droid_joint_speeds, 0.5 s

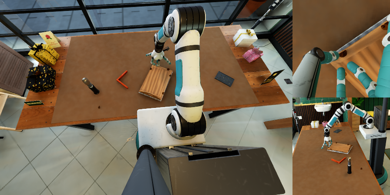R joints -2 47 92 1 40 -148, 643 24 59, 0 1 -100, -87 50 0, 26, tips 0 -21 147, 112 -36 130, 12 17 146, -13 17 147, -113 -37 129. Torso joints 675. Base. Camera 0 181 836, 38 -4 -93, -10 -100 0

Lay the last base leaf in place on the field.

[-0.05, -0.04, 0.01, 0.00, 0.03, 0.05, 0.84, 0.000, 0.000, 0.000, 0.000, 0.000, 0.000, 0.000, 0.000, 0.000, 0.000, 0.000, 0.000, 0.000, 0.000, 0.000, 0.000, 0.000, 0.000, 0.000]
